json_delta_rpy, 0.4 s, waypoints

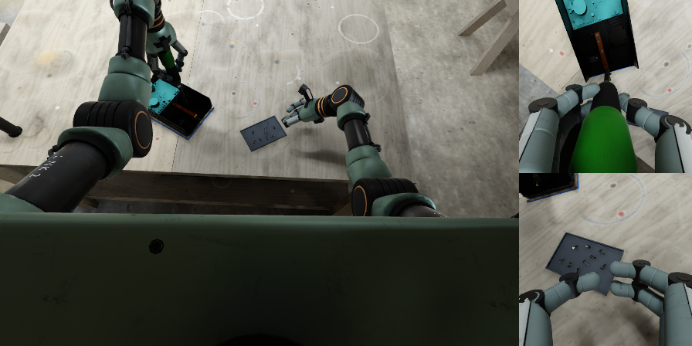R 606 -91 93, 31 60 -73, 80 -59 -14, 9, tips 0 -14 129, 12 12 131, -12 12 131. L 643 256 258, -1 2 -100, 64 -77 -2, 20, tips 0 21 145, 12 -14 146, -12 -17 146. Base. Camera 110 -6 830, 36 1 -93, 1 -100 0

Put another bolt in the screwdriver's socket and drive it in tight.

{"right": {"position": {"x": 0.0, "y": 2.2, "z": 0.3}, "rotation": {"roll": -0.1, "pitch": -0.2, "yaw": 0.5}, "thumb": {"thumb_x": 0.0, "thumb_y": -0.2, "thumb_z": 0.1}, "index": {"index_x": 0.0, "index_y": -0.8, "index_z": 0.0}, "middle": {"middle_x": 0.0, "middle_y": -0.8, "middle_z": -0.1}}, "left": {"position": {"x": 0.7, "y": 3.7, "z": -0.1}, "rotation": {"roll": -0.4, "pitch": -0.2, "yaw": 0.0}, "grip": 0.05, "thumb": {"thumb_x": 0.0, "thumb_y": -30.8, "thumb_z": -15.4}, "index": {"index_x": 0.0, "index_y": 23.9, "index_z": -11.0}, "middle": {"middle_x": 0.0, "middle_y": 27.9, "middle_z": -14.0}}, "base": {"forward": 0.7, "left": 1.6, "turn_left": 0.0}}
